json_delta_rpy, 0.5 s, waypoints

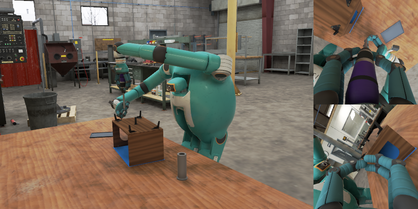R 396 -194 940, 17 99 0, 57 -10 -82, 0, tips 0 -6 128, 12 4 130, -12 4 130. L 398 -199 1081, -5 0 -100, 42 -91 -2, 21, tips 0 20 144, 12 -19 146, -12 -17 146. Base. Camera 1099 1338 1319, -51 -84 -20, -85 52 -3

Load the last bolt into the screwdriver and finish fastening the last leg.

{"right": {"position": {"x": -0.2, "y": 0.3, "z": 0.1}, "rotation": {"roll": 0.1, "pitch": 0.0, "yaw": 0.0}, "grip": 0.06, "thumb": {"thumb_x": 0.0, "thumb_y": -7.4, "thumb_z": 1.3}, "index": {"index_x": 0.0, "index_y": 8.0, "index_z": 1.0}, "middle": {"middle_x": 0.0, "middle_y": 7.0, "middle_z": 1.2}}, "left": {"position": {"x": -0.1, "y": 0.2, "z": 2.0}, "grip": 0.04, "thumb": {"thumb_x": 0.0, "thumb_y": -28.2, "thumb_z": -14.1}, "index": {"index_x": 0.0, "index_y": 26.0, "index_z": -12.0}, "middle": {"middle_x": 0.0, "middle_y": 20.0, "middle_z": -9.0}}, "base": {"forward": -0.1, "left": 0.1, "turn_left": 0.0}}
